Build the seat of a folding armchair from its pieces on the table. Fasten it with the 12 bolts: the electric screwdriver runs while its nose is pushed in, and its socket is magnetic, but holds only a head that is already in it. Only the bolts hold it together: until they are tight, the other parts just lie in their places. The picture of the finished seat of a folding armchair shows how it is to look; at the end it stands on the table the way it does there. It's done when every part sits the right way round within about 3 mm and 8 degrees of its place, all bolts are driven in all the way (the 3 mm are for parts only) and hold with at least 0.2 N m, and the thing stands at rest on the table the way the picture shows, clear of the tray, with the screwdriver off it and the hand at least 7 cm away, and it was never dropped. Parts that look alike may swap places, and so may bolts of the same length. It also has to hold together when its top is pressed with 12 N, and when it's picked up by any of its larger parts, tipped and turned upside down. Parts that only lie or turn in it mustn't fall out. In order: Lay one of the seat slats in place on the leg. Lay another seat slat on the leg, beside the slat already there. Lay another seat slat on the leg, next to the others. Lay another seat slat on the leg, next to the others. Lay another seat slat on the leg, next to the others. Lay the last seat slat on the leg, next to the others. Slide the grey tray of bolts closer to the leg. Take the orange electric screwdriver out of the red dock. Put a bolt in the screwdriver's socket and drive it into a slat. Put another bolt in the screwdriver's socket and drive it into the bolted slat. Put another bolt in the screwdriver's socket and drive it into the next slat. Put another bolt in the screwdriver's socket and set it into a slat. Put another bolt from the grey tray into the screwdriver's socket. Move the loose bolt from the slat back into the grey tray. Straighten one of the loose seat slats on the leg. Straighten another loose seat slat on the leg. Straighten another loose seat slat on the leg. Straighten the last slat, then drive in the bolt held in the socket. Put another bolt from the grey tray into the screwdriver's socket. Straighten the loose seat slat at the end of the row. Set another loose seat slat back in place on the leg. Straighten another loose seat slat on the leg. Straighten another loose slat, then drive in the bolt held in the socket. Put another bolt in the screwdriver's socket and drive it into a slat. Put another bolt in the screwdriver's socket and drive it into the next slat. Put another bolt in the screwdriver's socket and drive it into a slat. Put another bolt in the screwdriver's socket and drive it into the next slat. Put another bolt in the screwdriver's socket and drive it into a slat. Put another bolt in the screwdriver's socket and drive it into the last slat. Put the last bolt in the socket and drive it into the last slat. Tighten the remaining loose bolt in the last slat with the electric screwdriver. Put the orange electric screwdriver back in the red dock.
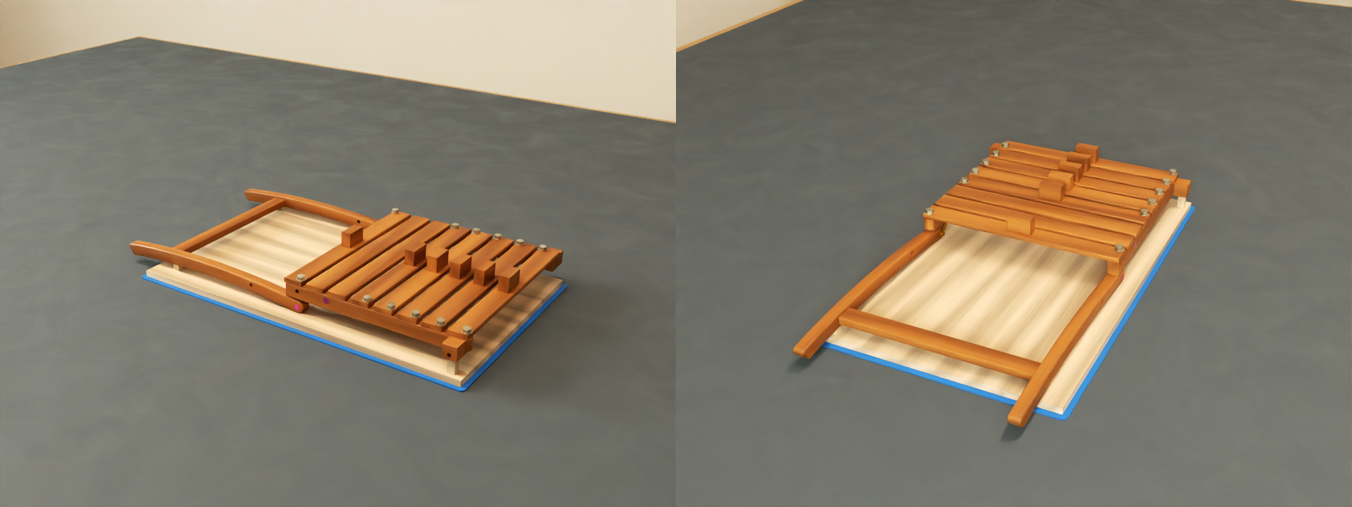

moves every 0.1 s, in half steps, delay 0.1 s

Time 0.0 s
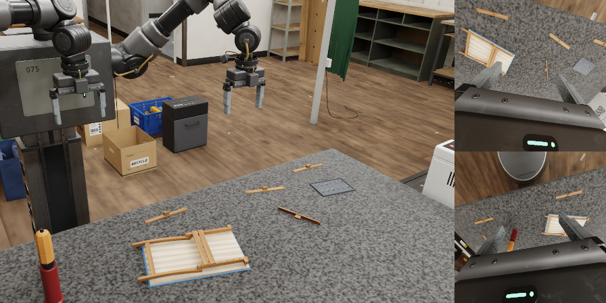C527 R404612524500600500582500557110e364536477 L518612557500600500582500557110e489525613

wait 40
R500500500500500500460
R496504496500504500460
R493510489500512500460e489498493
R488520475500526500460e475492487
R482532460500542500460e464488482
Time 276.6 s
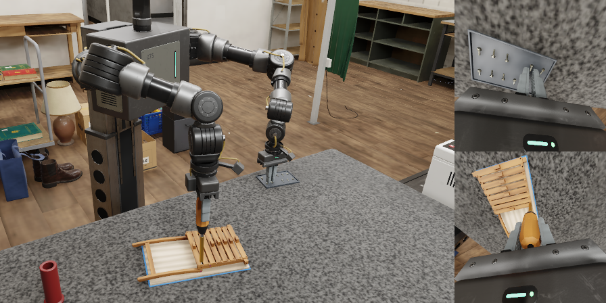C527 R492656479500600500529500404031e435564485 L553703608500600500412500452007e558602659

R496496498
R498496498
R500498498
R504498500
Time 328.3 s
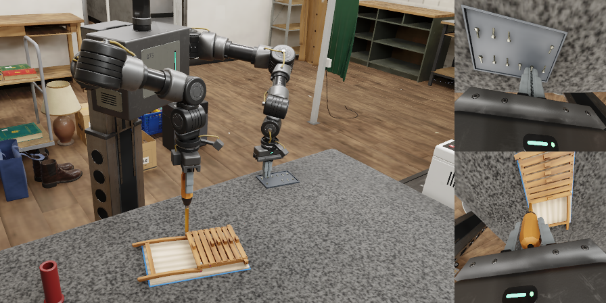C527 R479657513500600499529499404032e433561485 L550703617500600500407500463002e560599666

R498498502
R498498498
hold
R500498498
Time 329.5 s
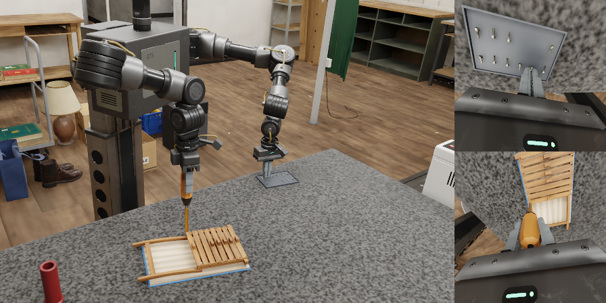C527 R479657513500600499530499405032e432562484 L550703617500600500407500463002e560599666

R502502500
hold
hold
hold
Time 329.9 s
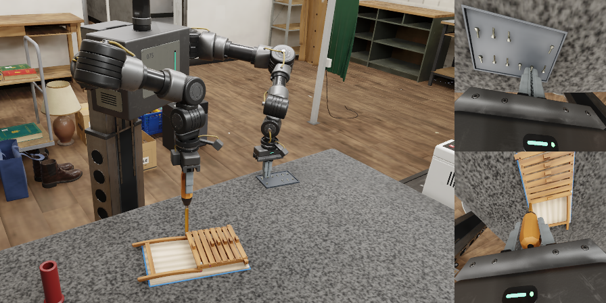C527 R479657513500600499530500404032e433562485 L550703617500600500407500463002e560599666

hold
hold
hold
hold
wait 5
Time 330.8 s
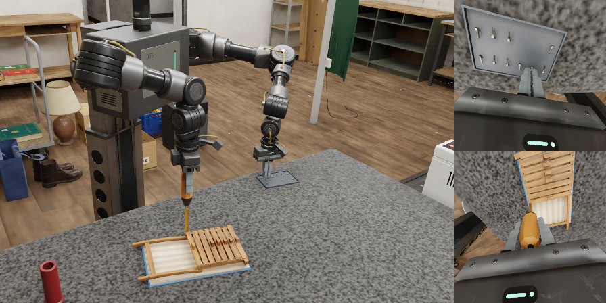C527 R479657513500600500530500404032e433562485 L550703617500600500407500463002e560599666

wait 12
L500500500
R500506500 L500488502
R500510500 L500474502
R500510500 L497460494496502500500
R500508502 L490452481492508497500
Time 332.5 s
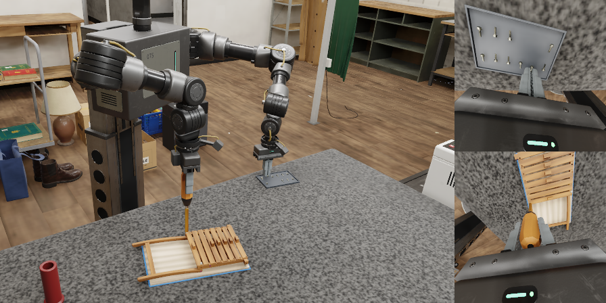C527 R479658513500600500530500404032e433562485 L550700618500600500407500464002e560596668

L480458458482518494500
R498508500 L470466435473526493500
L460470416463534492500
L451470407456538494500
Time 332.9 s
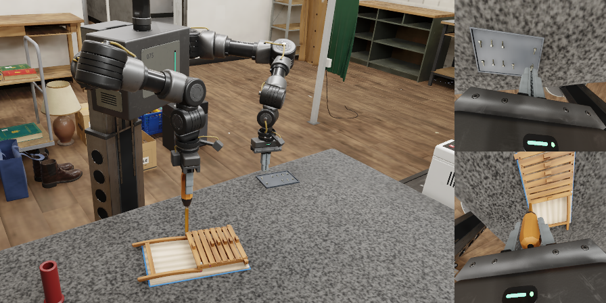C527 R479658513500600499530499404032e433562484 L545692608503599485403500477002e561593668

L446470402452538495500
R500506500 L444468400448538499500
L442470400443536502500e499552534
L442472398439532506500
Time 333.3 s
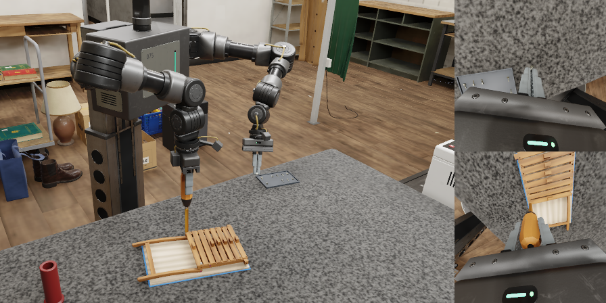C527 R479658513500600499530499404032e433562484 L534686588498589454400499503002e561600672

L444476402435528510500
L447482408433524511500
L449486412430522515500
R500508500 L452488417430518517500e461614506
